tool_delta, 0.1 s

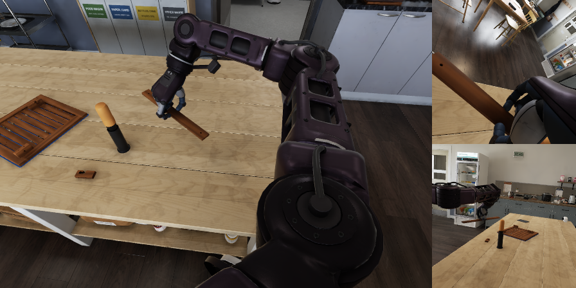R -115 375 416, -2 100 6, -69 3 -73, 11, tips 14 22 91, 15 55 91, 5 38 53, -8 36 47, -18 35 43. Base. Head -51 50. Camera 1391, 0 77 64, 100 0 0

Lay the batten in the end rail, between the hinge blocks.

R501501500500500500489t500510496i501490496m500500500r500500500l500500500 B522528483
